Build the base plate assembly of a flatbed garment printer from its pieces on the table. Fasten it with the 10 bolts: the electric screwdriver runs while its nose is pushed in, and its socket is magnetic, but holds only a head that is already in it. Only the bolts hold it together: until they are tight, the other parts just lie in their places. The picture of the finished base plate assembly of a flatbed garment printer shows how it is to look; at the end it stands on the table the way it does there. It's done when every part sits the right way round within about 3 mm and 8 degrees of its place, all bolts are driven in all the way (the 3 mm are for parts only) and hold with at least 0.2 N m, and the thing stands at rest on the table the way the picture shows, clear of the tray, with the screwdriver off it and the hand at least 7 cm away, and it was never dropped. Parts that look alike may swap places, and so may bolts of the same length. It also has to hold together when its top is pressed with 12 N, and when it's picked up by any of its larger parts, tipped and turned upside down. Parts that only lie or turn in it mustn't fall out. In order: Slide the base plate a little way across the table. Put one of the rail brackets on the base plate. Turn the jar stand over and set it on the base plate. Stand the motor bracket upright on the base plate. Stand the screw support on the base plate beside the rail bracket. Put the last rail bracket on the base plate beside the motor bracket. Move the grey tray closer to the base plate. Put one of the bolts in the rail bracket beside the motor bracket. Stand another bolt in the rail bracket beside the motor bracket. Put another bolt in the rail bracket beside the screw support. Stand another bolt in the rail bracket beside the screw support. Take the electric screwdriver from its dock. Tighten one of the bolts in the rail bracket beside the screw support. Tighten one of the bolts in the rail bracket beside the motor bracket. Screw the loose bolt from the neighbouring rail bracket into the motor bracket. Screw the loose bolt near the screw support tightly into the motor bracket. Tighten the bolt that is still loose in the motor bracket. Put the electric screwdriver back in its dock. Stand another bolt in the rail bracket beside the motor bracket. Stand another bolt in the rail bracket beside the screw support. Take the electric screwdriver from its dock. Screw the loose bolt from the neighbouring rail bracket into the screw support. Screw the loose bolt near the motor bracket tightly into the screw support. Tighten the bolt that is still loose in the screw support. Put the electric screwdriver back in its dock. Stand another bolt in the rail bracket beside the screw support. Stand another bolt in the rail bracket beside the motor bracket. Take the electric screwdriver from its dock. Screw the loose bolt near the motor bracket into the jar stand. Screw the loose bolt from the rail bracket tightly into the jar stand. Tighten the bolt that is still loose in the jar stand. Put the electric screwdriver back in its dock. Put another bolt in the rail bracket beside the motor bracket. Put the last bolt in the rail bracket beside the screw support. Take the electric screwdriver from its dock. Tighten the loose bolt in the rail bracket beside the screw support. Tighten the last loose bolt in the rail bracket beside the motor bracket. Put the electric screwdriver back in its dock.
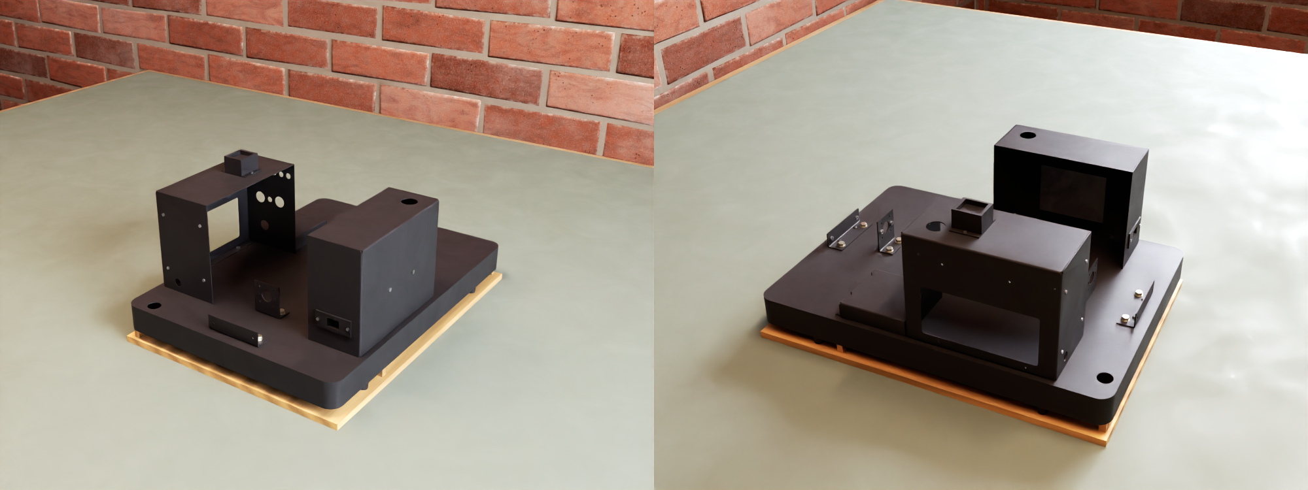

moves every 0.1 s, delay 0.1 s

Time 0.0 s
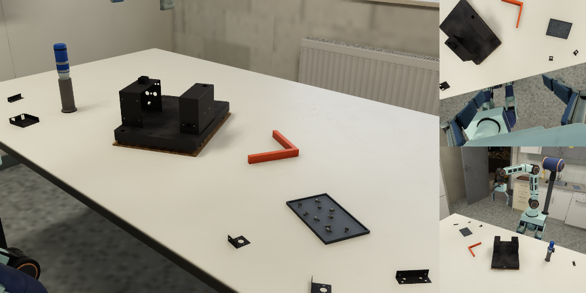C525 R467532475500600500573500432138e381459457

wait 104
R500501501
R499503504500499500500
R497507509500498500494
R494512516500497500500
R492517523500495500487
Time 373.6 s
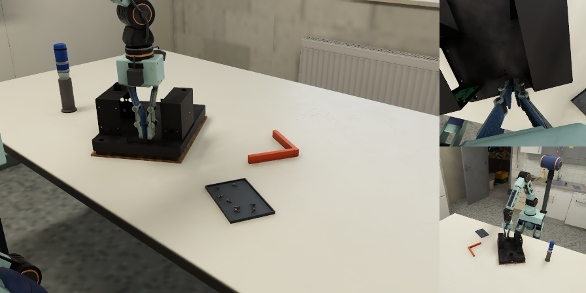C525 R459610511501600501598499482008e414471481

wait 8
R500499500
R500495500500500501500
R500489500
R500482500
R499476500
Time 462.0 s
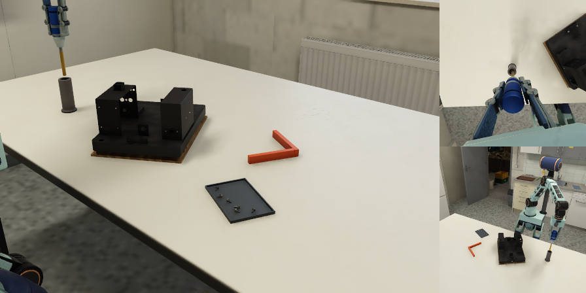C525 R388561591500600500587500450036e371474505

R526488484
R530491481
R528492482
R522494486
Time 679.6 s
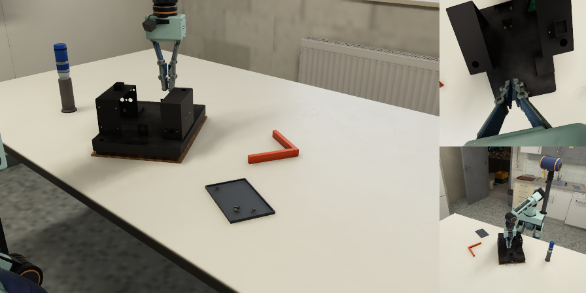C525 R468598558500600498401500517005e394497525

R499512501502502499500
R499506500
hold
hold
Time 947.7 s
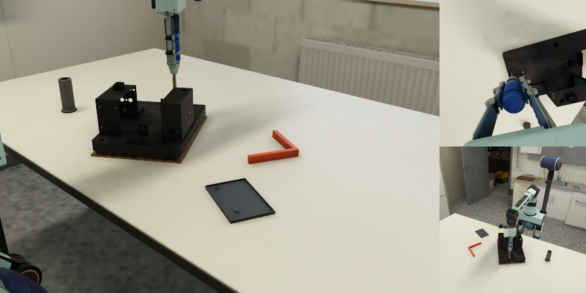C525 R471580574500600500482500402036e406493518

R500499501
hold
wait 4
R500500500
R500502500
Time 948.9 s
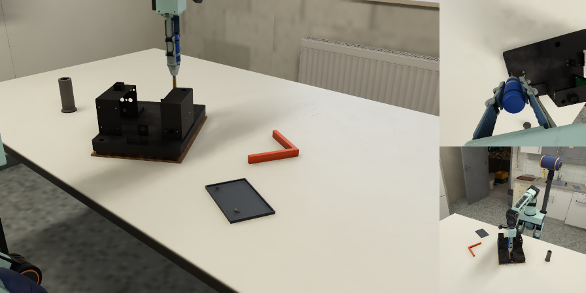C525 R471581575500600501482501402036e407493518

hold
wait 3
R501500500
R501498500
hold
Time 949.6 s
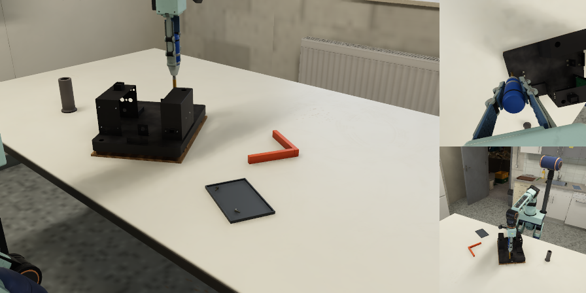C525 R471581575500600501482500402036e407493518

hold
hold
hold
R501500500
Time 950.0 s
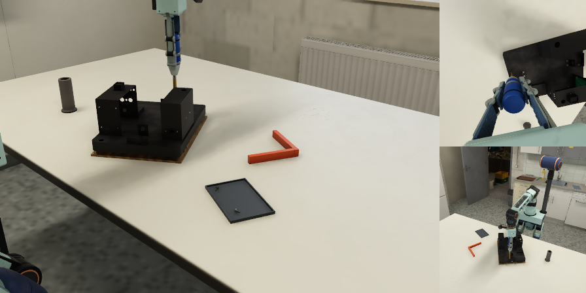C525 R472581575500600500482500402036e407493518

R500502500
R499503500
hold
hold
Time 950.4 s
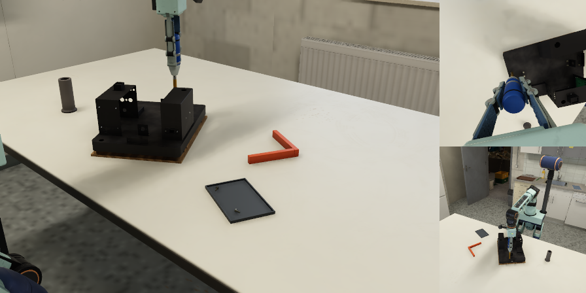C525 R471581575500600501482501402036e407493518

hold
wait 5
R500504499
hold
hold
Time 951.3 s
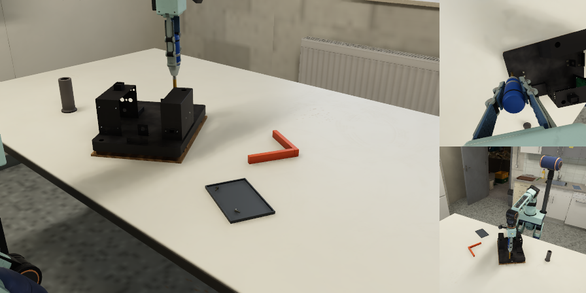C525 R471581574500600501482501402036e407493518

hold
hold
hold
hold
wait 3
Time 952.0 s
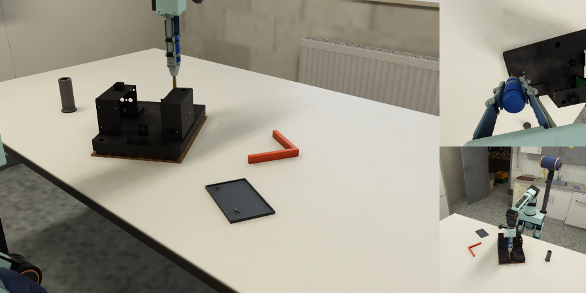C525 R471581574500600501482501402036e407493518

R500504499
R500505499
hold
hold
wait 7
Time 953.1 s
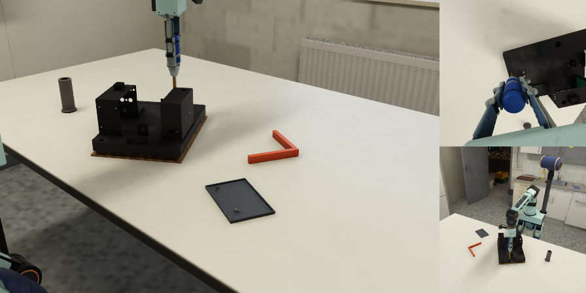C525 R471581574500600501482501402036e407493518

hold
hold
hold
hold
hold
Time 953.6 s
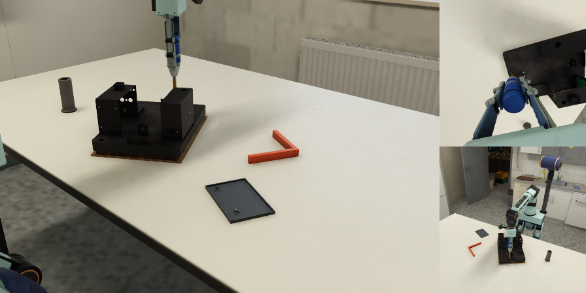C525 R471581574500600501482501402036e407493518

hold
hold
hold
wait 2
R501501499
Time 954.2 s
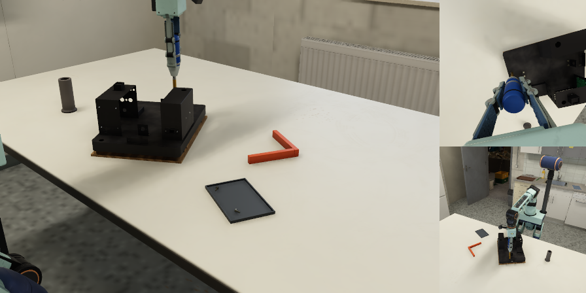C525 R471581574500600501482501402036e407493518

R501497499e500495502
R500494499
R500495500
hold
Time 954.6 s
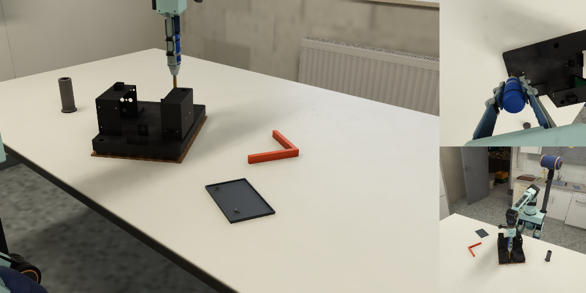C525 R471580574500600500482500402036e406491518

hold
hold
hold
hold
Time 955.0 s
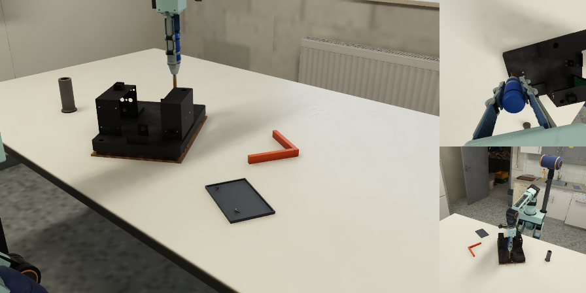C525 R472580574500600500482500402036e406491518

R500498500
R500494500
R501490499
R503486498
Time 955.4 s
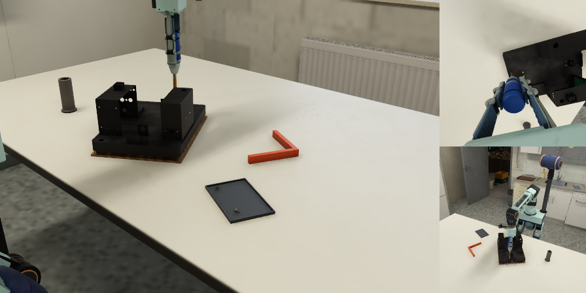C525 R472578574500600500482501402036e406491517

R506486498
R507487499
R506490500
R503494500
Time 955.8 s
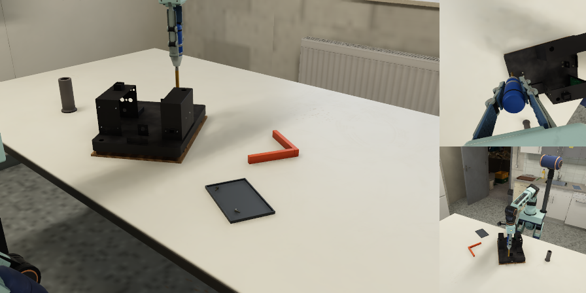C525 R474573574500600500482500402036e408491517

hold
hold
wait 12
R499499500
R497501501
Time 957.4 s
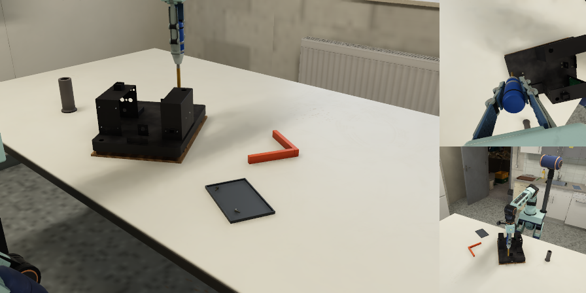C525 R474572574500600500482500402036e408491517

R495504501
R493508501
R493511501
R495512501
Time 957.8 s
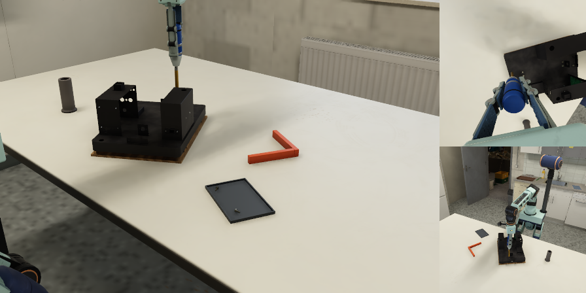C525 R472575574500600500482501402036e407491517

R498510500
R499506499
R500503499
hold
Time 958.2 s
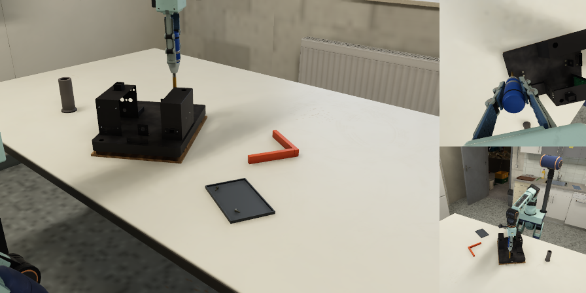C525 R471580574500600500482500402036e406491518

hold
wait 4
R500499501
R500500501
hold
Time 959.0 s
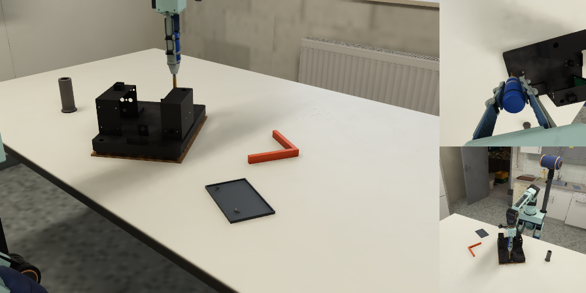C525 R471580575500600500482500402036e407492518

hold
hold
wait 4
R499502500
R499504500e499506501
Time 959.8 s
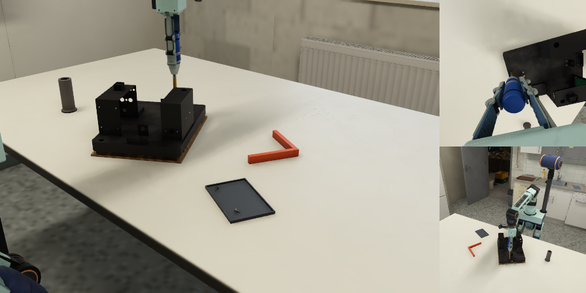C525 R471580575500600500482500402036e407492518

R500503500
hold
hold
hold
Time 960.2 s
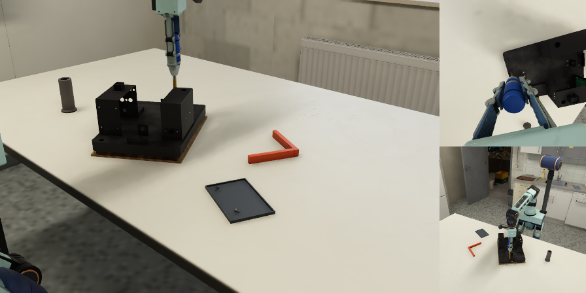C525 R471581575500600501482501402036e406493518

hold
hold
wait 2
R500499500
R500497500
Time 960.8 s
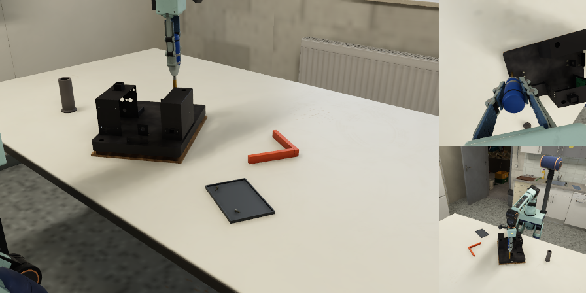C525 R471581575500600501482501402036e406493518

R499497499
hold
R500499499
R500500500
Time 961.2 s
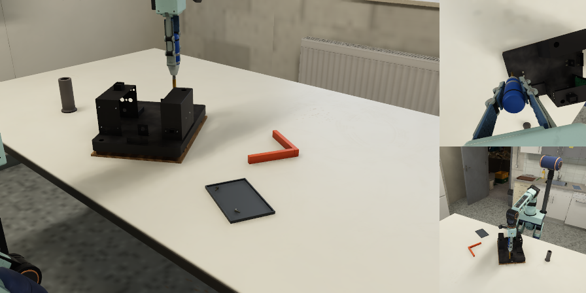C525 R471581574500600500482500402036e406493518

R500502500
R500503500
hold
hold
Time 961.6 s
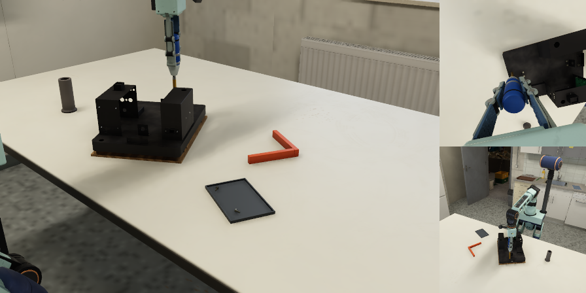C525 R471581574500600501482501402036e406493518

hold
hold
hold
hold
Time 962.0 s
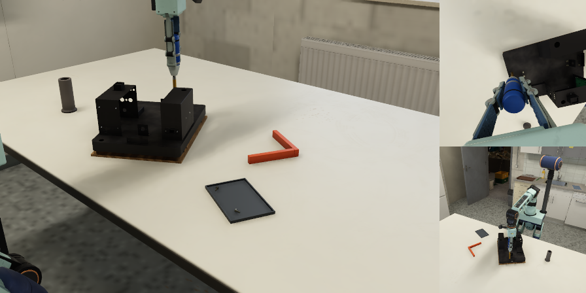C525 R471581574500600501482501402036e406493518

hold
hold
R500504500
hold
R500504500
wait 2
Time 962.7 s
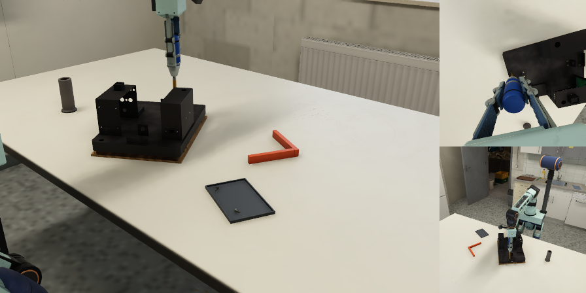C525 R471582574500600501482501402036e406493518

hold
hold
hold
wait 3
R500501499
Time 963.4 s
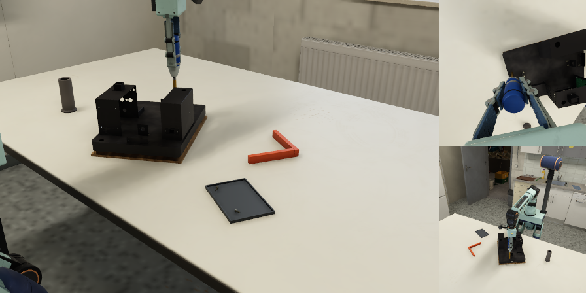C525 R471581574500600501482501402036e406493518

R501500500500493500500
R501500500500475500500
R501500501499461500500
R501500501500455500500
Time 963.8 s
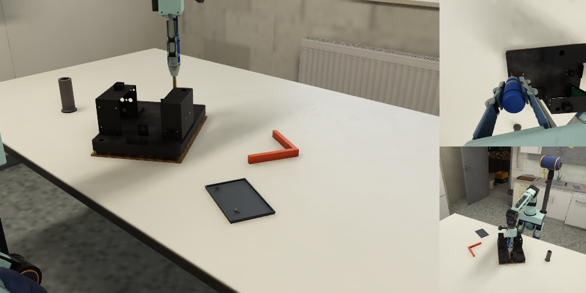C525 R471581575500600500516500401036e408493517

R501500501500454500500
R501500501500455500500
R500500501500454500500
R500500501500454500500
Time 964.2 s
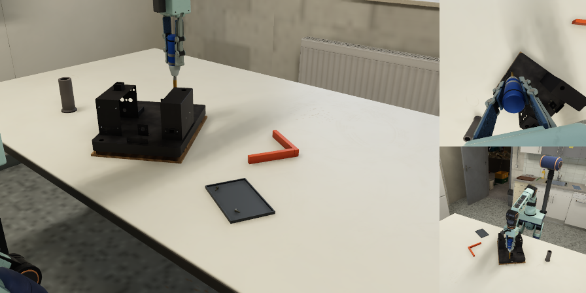C525 R472581575500600500576500435036e411492514

R500500500500455500500
R499500500500454500500
R499500500500454500500
R499500500499454500500
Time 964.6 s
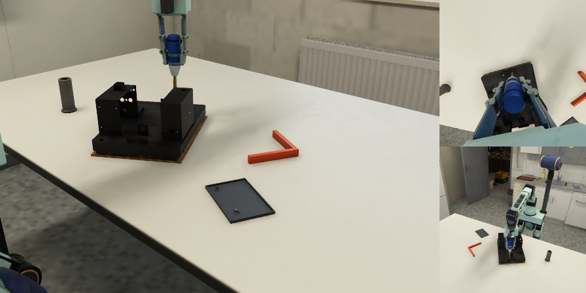C525 R471581576501600501600499499036e414491511

R499500500499455500500
R499500500499454500500
R499500499499454500500
R499500499499454500500e504501497
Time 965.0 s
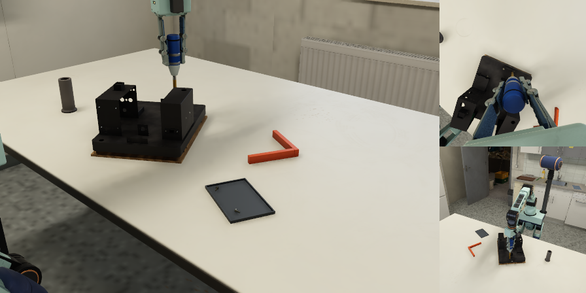C525 R471581576500600501578499563036e417491509

R499500499499454500500
R498499499499454500500
R499499498499462500500
R499499498499479500500
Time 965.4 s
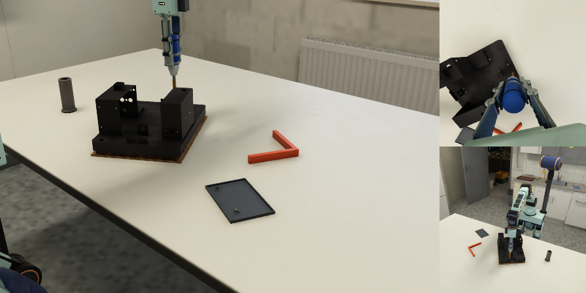C525 R470581576500600501523499597036e419491507

hold
R500499499499500500500
hold
hold
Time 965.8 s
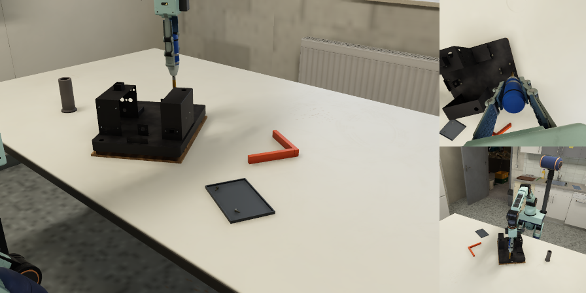C525 R470581576500600501518499598036e420491506

hold
R500497499
R500494499e499496503
R500491499
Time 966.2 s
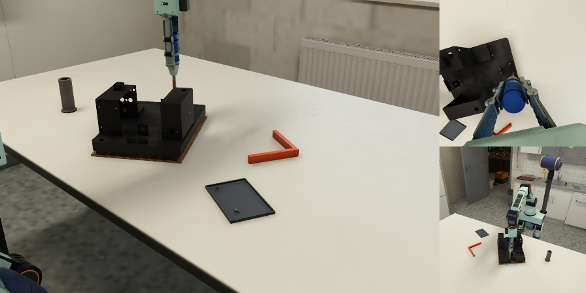C525 R470581576500600501518499598036e420490506

hold
hold
hold
hold
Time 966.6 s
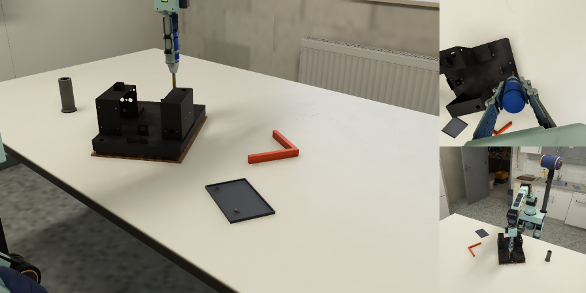C525 R470579576500600500518500598036e419490507

hold
hold
hold
hold
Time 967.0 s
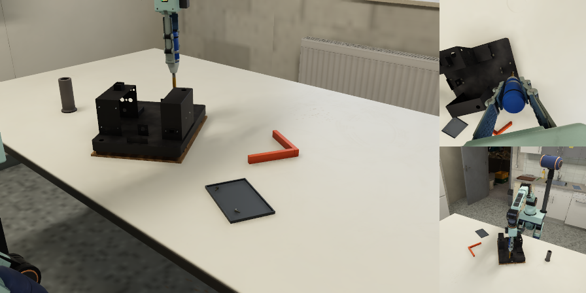C525 R470579576500600500518500598036e419489507

hold
hold
hold
hold
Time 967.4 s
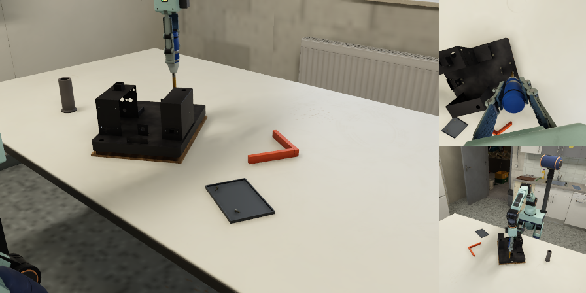C525 R470579576500600500518500598036e419489507

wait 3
R499497500
R499492500
R499488500500503500500
R499484500500508500500
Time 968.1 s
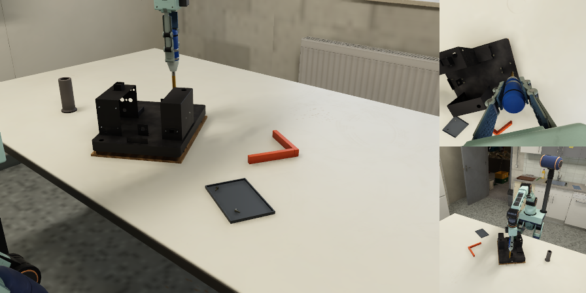C525 R470577576500600500520500598036e419489506

R498485500500516500500
R497486499500524500500
R496490498500529500500
R494493498500534500500
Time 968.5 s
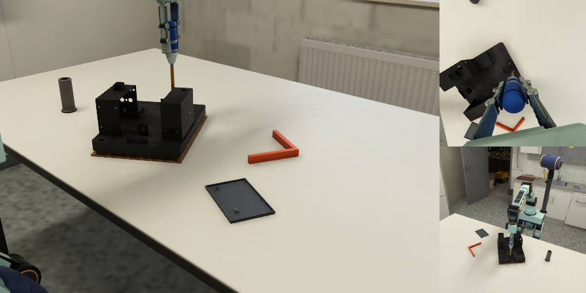C525 R469571575500600500552500586036e416486506

R495495497500536500500
R495496497500537500500
R496497496499537500500
R496497496499537500500
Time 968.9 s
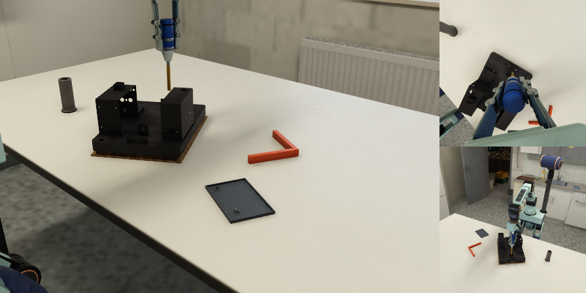C525 R467570574500600500589500545036e412484507

R496498496500537500500
R496498495500537500500
R496498495500536500500
R497498494500536500500
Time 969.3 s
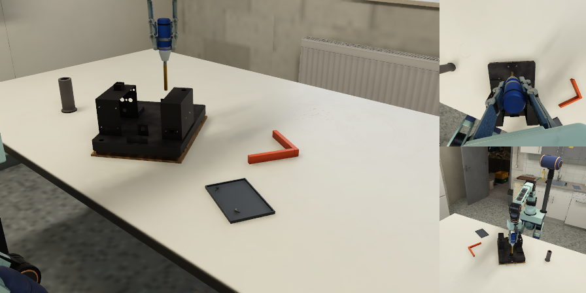C525 R465570572500600500599500483036e409482507

R497498494500537500500
R496500494500537500500e489493503
R495500494500537500500
R495499493500536500500
